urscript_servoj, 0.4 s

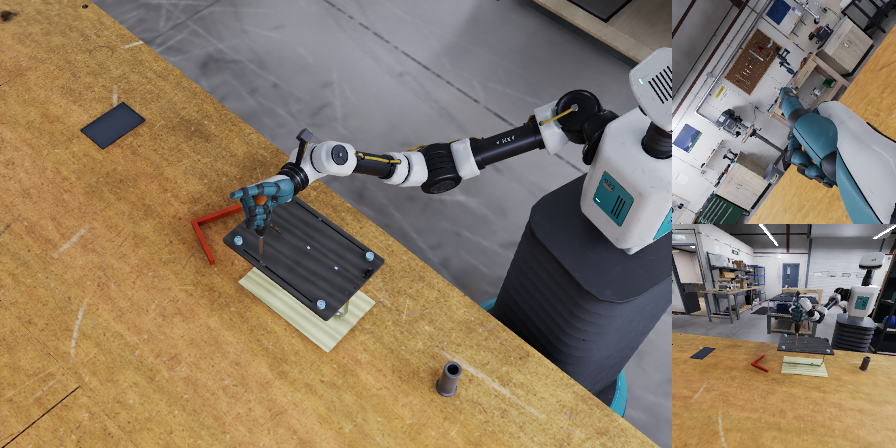R joints 58 24 68 72 -41 47, 765 -304 388, 50 86 9, 86 -51 5, 0, tips 57 99 78, 22 31 65, 5 28 62, -11 29 66, -28 37 70. Torso joints 287. Base. Camera 1193 521 1703, -35 -47 -81, -84 54 5
servoj([1.0088, 0.4221, 1.1940, 1.2626, -0.7211, 0.8134])
rq_move(255)
set_thumb([0.057, 0.099, 0.078])
set_index([0.022, 0.031, 0.065])
set_middle([0.005, 0.028, 0.062])
set_ring([-0.011, 0.029, 0.066])
set_little([-0.028, 0.037, 0.070])
set_torso([0.287])
set_base([0.000, 0.000, 0.0000])

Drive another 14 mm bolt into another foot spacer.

servoj([1.0264, 0.3970, 1.1361, 1.2758, -0.7167, 0.7548])
set_thumb([0.056, 0.099, 0.078])
set_index([0.022, 0.035, 0.062])
set_middle([0.005, 0.033, 0.058])
set_ring([-0.011, 0.032, 0.061])
set_little([-0.028, 0.037, 0.068])
set_base([0.000, 0.000, 0.0001])
